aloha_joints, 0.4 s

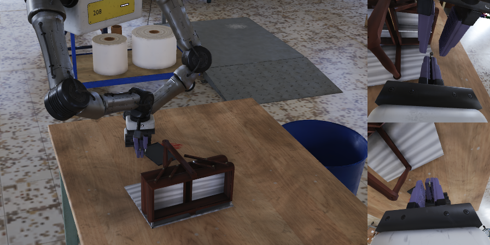R joints 48 25 -107 109 41 -74 -45, 278 -55 173, -1 1 -100, -61 -79 0, 20. L joints 30 16 -122 86 -62 -67 -63, 259 -40 126, 76 -58 -30, -61 -79 0, 2. Torso joints 599. Base. Camera 1549 -1257 1174, -59 66 -46, 74 67 2
[0.529, 0.275, -2.123, 1.508, -1.077, -1.163, -1.100, 0.02, 0.840, 0.429, -1.869, 1.894, 0.718, -1.298, -0.786, 0.22, 0.599, 0.000, 0.000, 0.000]

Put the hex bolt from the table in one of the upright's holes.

[0.529, 0.275, -2.123, 1.507, -1.077, -1.163, -1.100, 0.04, 0.826, 0.422, -1.874, 1.860, 0.707, -1.274, -0.796, 0.22, 0.599, 0.000, 0.000, 0.000]
